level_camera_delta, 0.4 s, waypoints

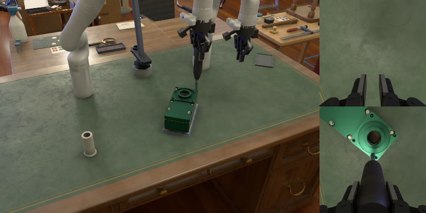R 158 551 1092, 0 100 0, -40 1 91, 36. L 354 608 1177, 0 100 0, -25 0 97, 17. Camera 829, 0 60 80, 100 0 0

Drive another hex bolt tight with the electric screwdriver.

R499506500500500500490 L500500500
